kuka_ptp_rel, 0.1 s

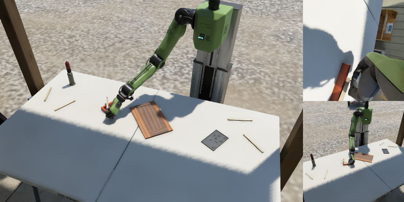R joints 19 20 54 -20 -53, 605 -436 32, 34 -75 -57, 83 52 -19, 0, tips 18 39 107, 20 51 108, 6 43 69, -10 41 60. Torso joints 788. Base. Camera 1473 496 1197, -64 -42 -65, -54 84 -1

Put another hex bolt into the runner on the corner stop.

; hold
